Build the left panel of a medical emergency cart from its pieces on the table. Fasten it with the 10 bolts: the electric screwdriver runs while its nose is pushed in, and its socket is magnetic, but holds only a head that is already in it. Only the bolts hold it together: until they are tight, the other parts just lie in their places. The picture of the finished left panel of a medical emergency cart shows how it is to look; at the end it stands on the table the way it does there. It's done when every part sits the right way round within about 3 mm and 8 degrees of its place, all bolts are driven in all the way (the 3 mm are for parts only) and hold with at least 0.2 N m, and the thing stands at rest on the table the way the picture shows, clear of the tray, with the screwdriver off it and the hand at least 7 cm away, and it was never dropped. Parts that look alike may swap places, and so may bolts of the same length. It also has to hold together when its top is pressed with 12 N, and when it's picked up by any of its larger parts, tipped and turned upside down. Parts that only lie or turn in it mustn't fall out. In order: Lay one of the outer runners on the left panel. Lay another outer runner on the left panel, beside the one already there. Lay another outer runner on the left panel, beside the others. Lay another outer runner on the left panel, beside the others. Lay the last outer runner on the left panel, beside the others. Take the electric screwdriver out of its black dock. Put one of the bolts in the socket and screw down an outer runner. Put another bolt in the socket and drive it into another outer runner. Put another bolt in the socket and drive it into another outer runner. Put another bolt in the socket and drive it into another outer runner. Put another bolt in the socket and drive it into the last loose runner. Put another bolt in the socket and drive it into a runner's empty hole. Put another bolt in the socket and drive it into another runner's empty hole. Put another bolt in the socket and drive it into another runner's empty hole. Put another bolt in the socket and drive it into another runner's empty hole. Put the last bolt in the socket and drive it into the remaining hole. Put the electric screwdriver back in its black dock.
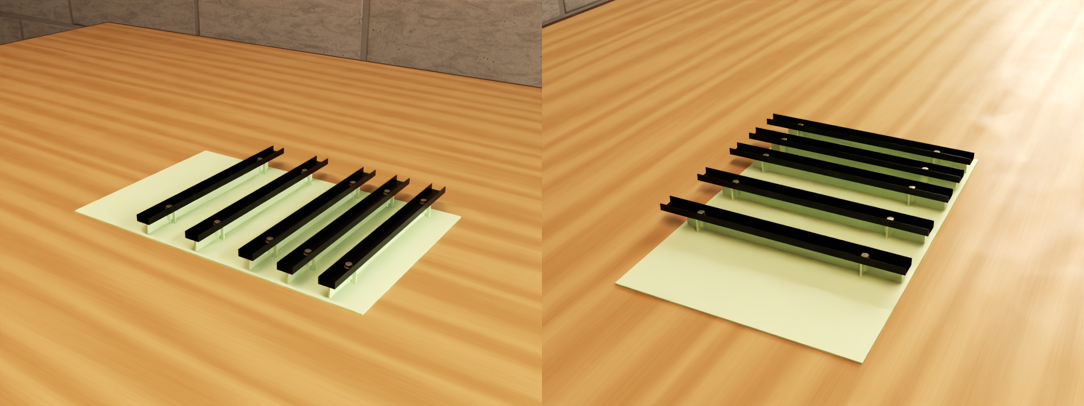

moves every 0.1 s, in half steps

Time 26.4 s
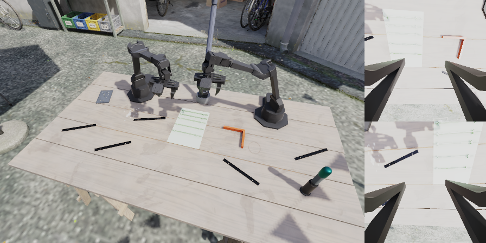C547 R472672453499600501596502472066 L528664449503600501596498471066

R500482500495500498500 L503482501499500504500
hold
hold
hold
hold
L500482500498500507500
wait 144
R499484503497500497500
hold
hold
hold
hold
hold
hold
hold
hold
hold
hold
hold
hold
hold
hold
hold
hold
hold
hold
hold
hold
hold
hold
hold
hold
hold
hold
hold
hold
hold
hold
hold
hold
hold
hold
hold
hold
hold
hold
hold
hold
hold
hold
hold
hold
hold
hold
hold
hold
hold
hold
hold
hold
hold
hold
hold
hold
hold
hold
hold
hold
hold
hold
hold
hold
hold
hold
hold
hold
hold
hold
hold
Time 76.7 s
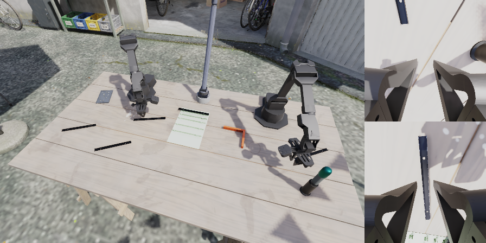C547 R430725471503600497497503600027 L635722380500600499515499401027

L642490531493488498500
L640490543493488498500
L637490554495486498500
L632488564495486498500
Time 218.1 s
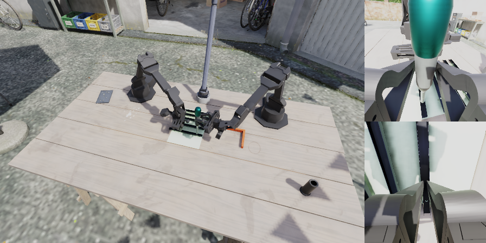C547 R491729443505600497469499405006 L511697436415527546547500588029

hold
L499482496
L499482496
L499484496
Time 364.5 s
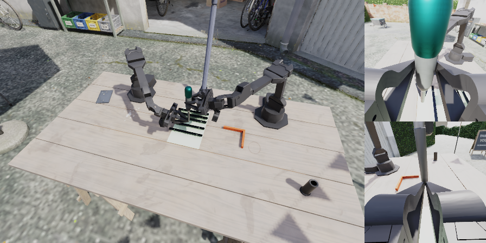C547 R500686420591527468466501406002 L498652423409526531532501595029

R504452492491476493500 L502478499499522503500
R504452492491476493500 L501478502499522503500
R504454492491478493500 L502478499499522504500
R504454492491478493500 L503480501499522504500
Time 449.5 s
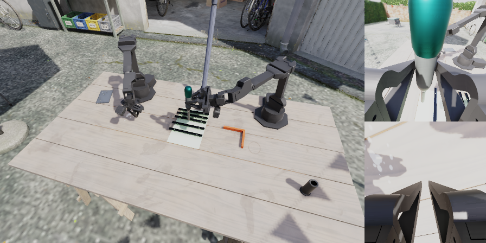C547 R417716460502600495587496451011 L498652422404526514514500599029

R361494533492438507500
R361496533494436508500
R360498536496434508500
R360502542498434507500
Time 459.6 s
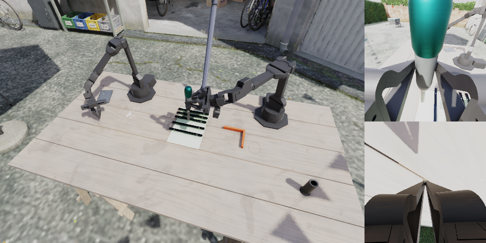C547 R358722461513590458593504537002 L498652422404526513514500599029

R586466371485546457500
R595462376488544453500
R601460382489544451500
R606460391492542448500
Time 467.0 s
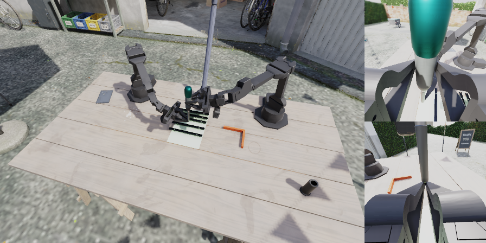C547 R500686420583529452449500414002 L498652422404526513514501599029

R505456496495498491500 L502474493496502506500
R505454496495494491500 L502476495498506505500
R504452494493488492500 L501476497498510505500
R506452492491484493500 L501476497498516505500
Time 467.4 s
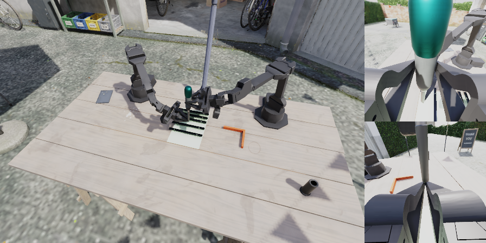C547 R500686421585529455453501412002 L498652422405526517518500598029

R505452490491480493500 L502476499496520506500
R503452490491478493500 L502478499496522506500
R503452490491478493500 L503478501496522506500
R503452490491478493500 L502478499497522503500
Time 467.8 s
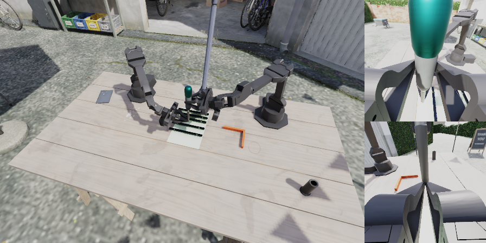C547 R500686421589528465463501407002 L498652423408526528529501596029

R503452490491478493500 L502478499497522503500
R503452490491476493500 L502478499499522503500
R504454492491476493500 L503480501499522503500
R503454490491478493500 L504480501499522503500
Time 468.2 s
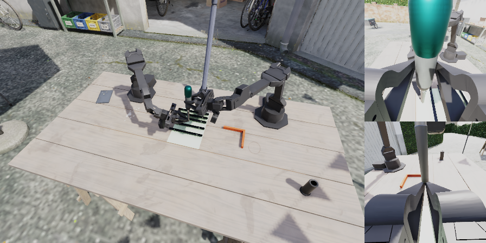C547 R501685421593527477476500403001 L498652423412526540541500591029

R501454491492478494500 L504480501499524504500
R501454491494478494500 L504478501499524504500
R501454491494478494500 L504478501499522504500
R502454493491478493500 L504478501499522504500
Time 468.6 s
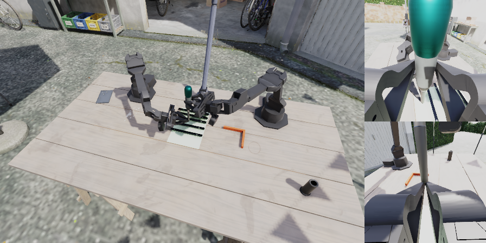C547 R501685421596528489489501401002 L498652424418526551553500585029

R500456494491478493500 L504478501498522505500
R500456494491478493500 L504478501498522505500
R500456494491478493500 L504478501498522505500
R502456493494478494500 L506478500499522503500
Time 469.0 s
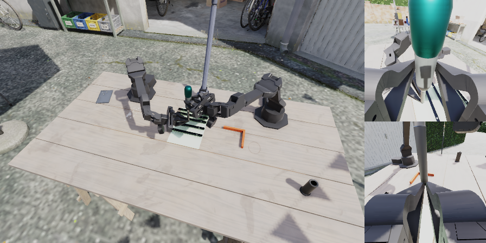C547 R502685421596527501502500400002 L498652424425526561563500578029

R500456494494480494500 L507478502499520503500
R500456494494484494500 L507478502498518505500
R499450498491490493500 L508474506
R501442504489498491500 L509468507494504508500
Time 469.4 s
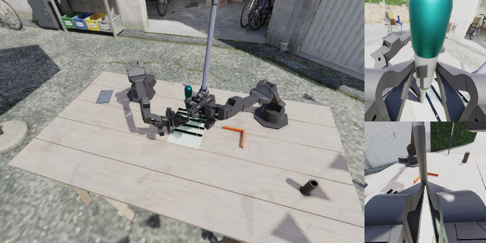C547 R502684421596527510511500401002 L498651425431526568570500571029

R502438506489502491500 L510466509
R501440504489504491500 L507466508496496506500
R501442504491504493500 L509460507496496508500
R498446501492504494500 L509456507
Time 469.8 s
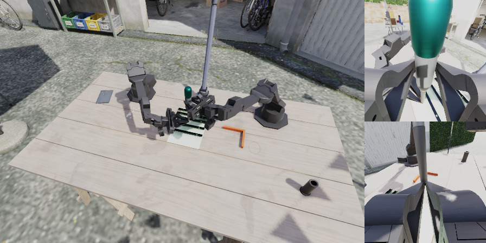C547 R502686420596527509509500400002 L498652424430526567569499573029

R498448501
R498448501 L510454509495498510500
hold
hold
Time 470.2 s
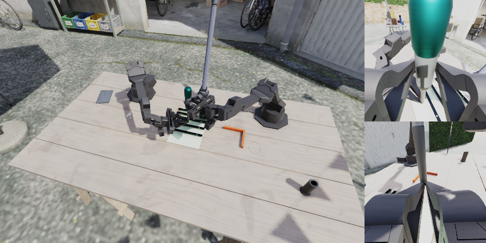C547 R502686420596527508508500400002 L498653424429526566568499573029

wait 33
L510456509496500508500
R495446504 L508468506498500505500
R491444505490500495500 L507480502499500504500
L506482500
R491442503 L506482500
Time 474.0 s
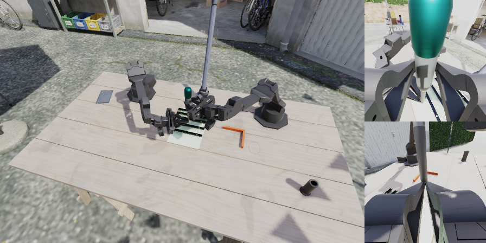C547 R502686421596528509509500400002 L498653424429526566568499573029

R491438503 L505482502
R492438503 L506480504
R497444499 L507468508498500505500
R502448495 L511454509494500508500
R501446497 L511452509
R501444497491502493500 L509454507
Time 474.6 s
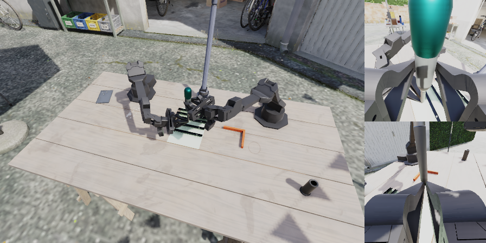C547 R501687421595528509509500400002 L498654424429525566568499573029

hold
R500444500
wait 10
R498444501491500493500 L508458506
R494442502 L510462503496500508500
L509470501498500505500
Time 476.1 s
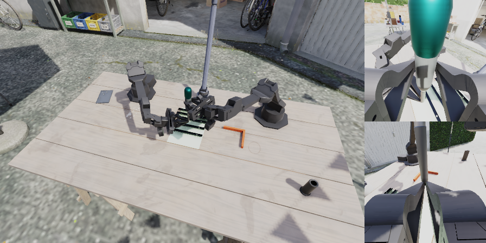C547 R501686421596528509509500400002 L498653424430526566568499573029

L508478499
R497442503 L509472501
R499442504 L509462507496500508500
R501442504489504491500 L510460509494496508500
R501440504489508491500 L510462509494494508500
R501436504489512491500 L510460509494488508500
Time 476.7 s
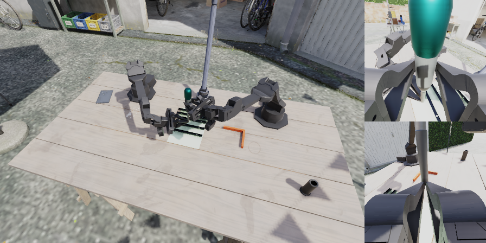C547 R501687421596528507507500400002 L498654424428526565567499574029

R501436504491518493500 L510456509494484508500
R502436506491520493500 L508456510494480506500
R500438506491524493500 L508458510494478506500
R500440506491524493500 L508458510496476508500
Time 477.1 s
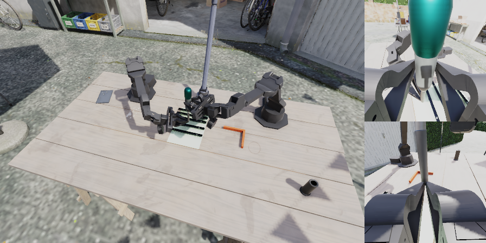C547 R501686421596528496496501400001 L498654424422526556558499581029

R500442506491524493500 L508460510496476508500
R499442504491524493500 L508460510496476508500
R499442504491524493500 L508460510496478508500
R499442504492524494500 L507460508494478508500
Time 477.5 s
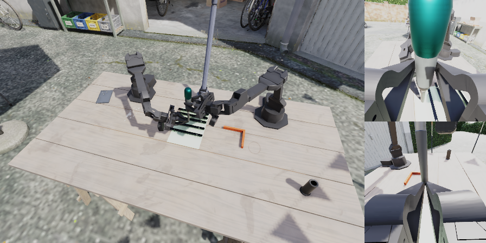C547 R501686421595528484483501401002 L498654423415526546547499588029

R499442504492524494500 L507460508496478508500
R499442504492524494500 L507460508496478508500
R499442504491524493500 L507460508498476507500
R498442507491524493500 L507460508498476507500
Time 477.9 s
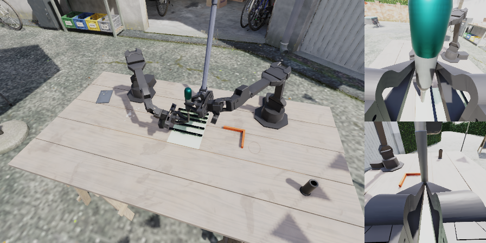C547 R500687421592529472471501404002 L498654423410526534535499594029

R498444507491524493500 L507462508498476507500
R498444507491524493500 L507462508498476507500
R499446504492524494500 L509462507498476507500
R499446504494524494500 L508462506498476507500
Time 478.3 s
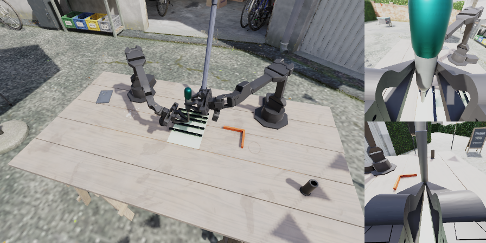C547 R500687421587529461458501409001 L498654422406526522523500597029

R499446504494522494500 L508462506498478507500
R500446506492520494500 L509462507498480507500
R500446506492516494500 L509464507498484507500
R501450502 L506466504
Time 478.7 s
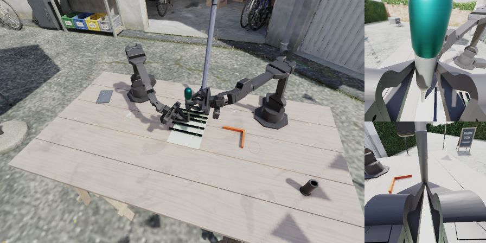C547 R500687421582530452449501414002 L498654422404526512513500599029

R501452496493504492500 L500470500498496505500
R502452493493498492500 L500470500498502505500
R502452493493496492500 L501468502498504505500
R502454495 L501464502496504508500
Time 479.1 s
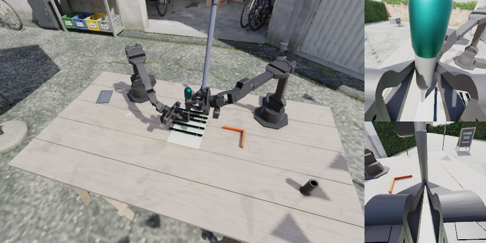C547 R500687421583530452450502414002 L498654422404526513513500599029

R502456495494498494500 L503460503
R501460496 L503460503
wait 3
L503460501497500510500
hold
hold
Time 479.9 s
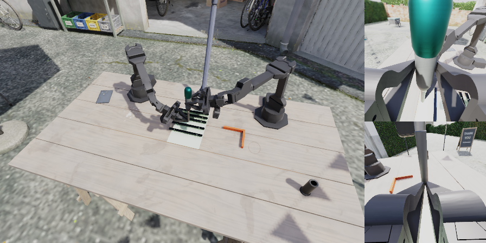C547 R500687421583530453450502413002 L498653422404526513514500599029

hold
L504460501
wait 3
R502462495492500496514
R502462495492500496511
hold
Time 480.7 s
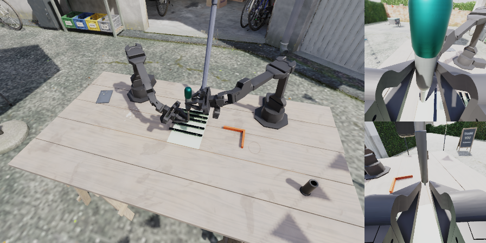C547 R500687421583530453450502413013 L498653422404526513514500599029

hold
hold
hold
hold
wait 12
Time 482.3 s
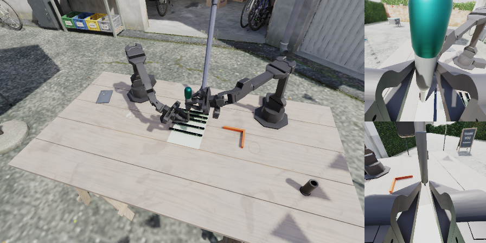C547 R500686421583530453450502413013 L498653422404526513514500599029

hold
hold
hold
hold
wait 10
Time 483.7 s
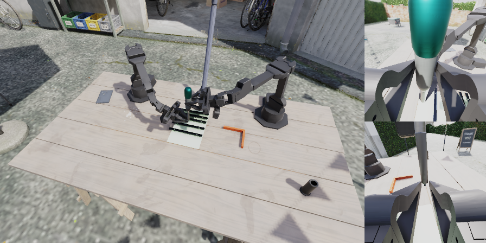C547 R500686421583530453450501413013 L498653422404526513514500599029

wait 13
R497464499 L505458502
R489462504 L508450506
R479464514494498496500 L506450506495500510500
R471470525497496497500 L502456506497500510500
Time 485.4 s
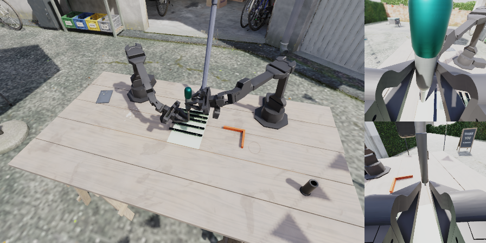C547 R499686422583530453451502413013 L498654422404526513514500599029

R475478538499492498500 L499460504
R494486557503486503500 L498462507
R519500574511478507495 L493468511496504508500
R544514591517468511500 L483478519496508508500
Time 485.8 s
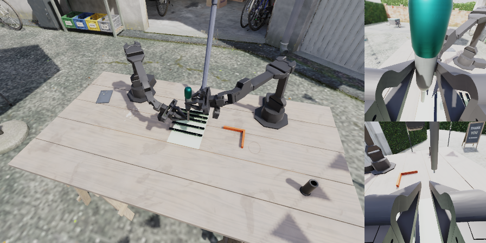C547 R497689428585534460456505411010 L498653422404526513514500599029

R560526606522462516500 L468494530496516506500
R565532619525460523500 L451506542496524506500
R556540625528460531500 L439522557496532508500
R547544628528462537500 L433536570496536508500
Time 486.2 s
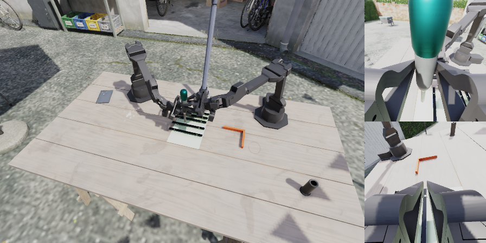C547 R506697446586549484472517405006 L492660427407528523524501597029

R533546626526464544500 L432546579497540510500
R519548622522468552500 L435550582499540509500
R502550616517472560500 L441550580500538511500
R484550607511478568500 L450546575500534511500
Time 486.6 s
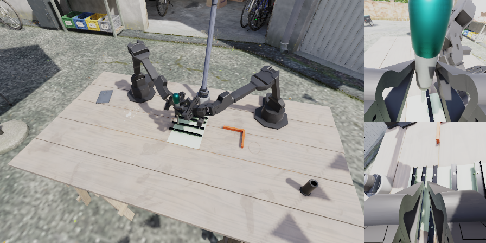C547 R509709466569572509482529406006 L482675438414528542544501590029

R469546589502484573500 L458536563500530513500
R459536565490492575500 L468522549500522513500
R455528541479498573500 L478510533502516512500
R454522520472502565500 L487500517501508510500
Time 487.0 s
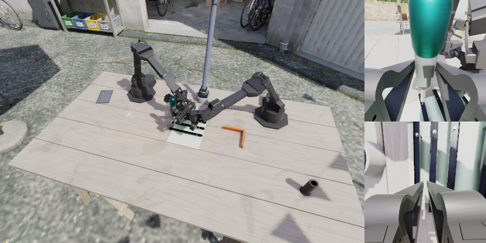C547 R502720480531594514474523406006 L477688447420527554556501583029

R462518507471504550500 L492490507501504508500
R475514496474502534500
R487514492479502520500
R494514494 L495462504
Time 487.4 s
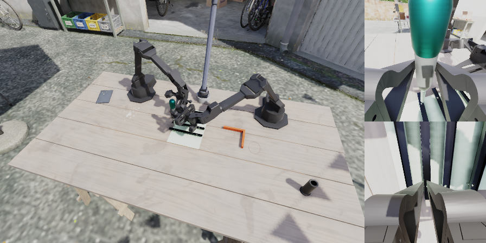C547 R497724482508600501469503405006 L477691448421527555558500582029

R499512496
hold
hold
hold
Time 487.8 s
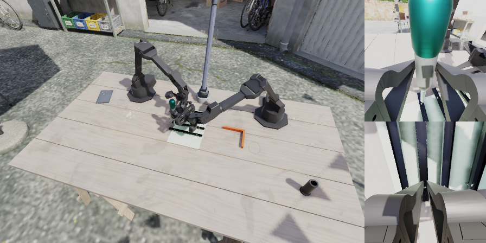C547 R496726481506600499469500405006 L477691448421527555558500582029

hold
hold
hold
hold
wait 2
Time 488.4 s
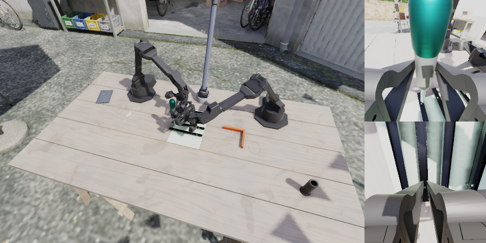C547 R496726481506600499469500405006 L477691448421527555558500582029

hold
hold
hold
hold
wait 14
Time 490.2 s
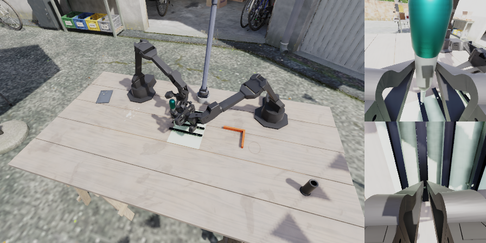C547 R496726481506600499469500405006 L477691448421527555558500582029

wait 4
L496460501
L497462499501498508500
R504498501 L499468496
R505504502 L498478494
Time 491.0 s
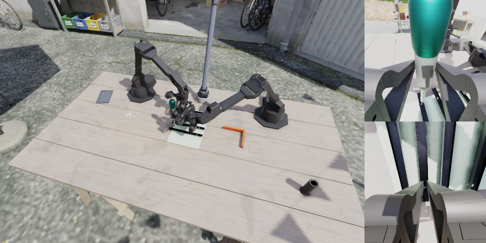C547 R496726481506600499469500405006 L477691447421527555557500582029

R503510503500500500500 L498486494
R504510505 L496494495
R501508504 L498494494
R501504504500500500500 L498492494
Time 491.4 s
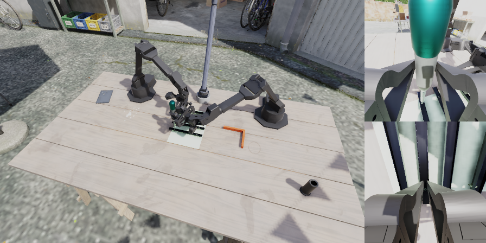C547 R496728481505600499469501405006 L477694447421527555558500582029

R501502504 L498486494
L498480494
L498476494
hold
